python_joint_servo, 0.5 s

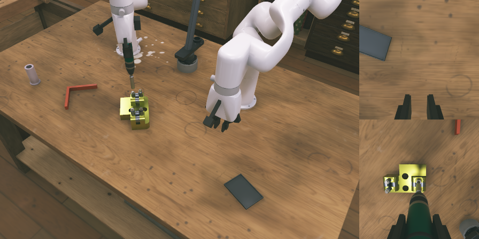R joints 55 -10 -9 117 -2 72 95, 362 -26 292, 0 0 -100, -75 -66 0, 35. L joints 44 -35 -51 143 -30 64 14, 399 400 191, 1 0 -100, 1 -100 0, 21. Camera 1063 693 947, -57 -39 -72, -57 82 1
right.servo_j([0.962, -0.173, -0.160, 2.043, -0.029, 1.264, 1.659])
right.gripper.move(0.035)
left.servo_j([0.775, -0.617, -0.888, 2.502, -0.521, 1.113, 0.247])
left.gripper.move(0.021)

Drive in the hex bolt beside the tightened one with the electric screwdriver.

right.servo_j([0.982, -0.135, -0.125, 2.004, -0.013, 1.283, 1.708])
right.gripper.move(0.001)
